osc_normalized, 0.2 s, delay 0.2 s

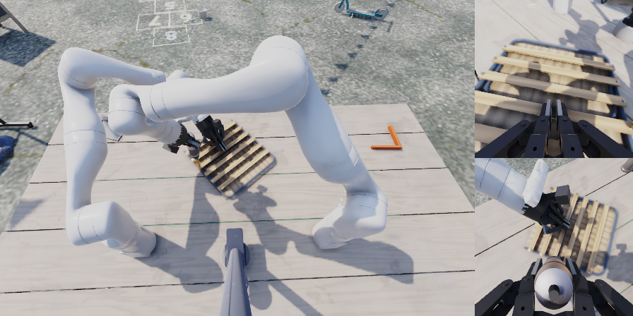R 351 142 206, 38 -23 -90, -51 -86 1, 38. L 441 46 50, -53 -53 -67, -76 65 8, 7. Camera -92 -3 811, 52 -2 -85, -4 -100 0

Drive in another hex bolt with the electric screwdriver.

[0.000, 0.000, 0.000, 0.000, 0.000, 0.000, 0.35, 0.000, 0.000, 0.000, 0.000, 0.000, 0.000, 0.80]
